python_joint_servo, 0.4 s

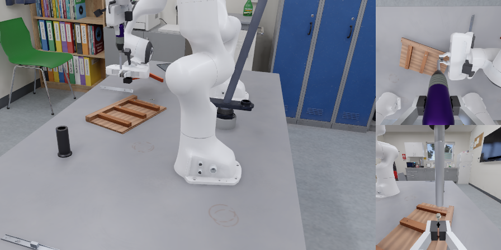R joints -14 32 23 136 93 80 13, 479 -86 143, 0 100 5, 100 0 0, 2. L joints 28 10 19 105 -4 66 48, 480 -72 341, -1 1 -100, 0 -100 -1, 35. Camera -71 1325 632, 15 -89 -44, -98 -19 5
right.servo_j([-0.248, 0.556, 0.400, 2.371, 1.627, 1.400, 0.234])
right.gripper.move(0.002)
left.servo_j([0.489, 0.170, 0.332, 1.835, -0.061, 1.154, 0.840])
left.gripper.move(0.035)

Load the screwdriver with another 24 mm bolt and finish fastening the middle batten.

right.servo_j([-0.243, 0.557, 0.404, 2.370, 1.637, 1.393, 0.234])
right.gripper.move(0.003)
left.servo_j([0.489, 0.169, 0.332, 1.833, -0.061, 1.156, 0.840])
left.gripper.move(0.000)
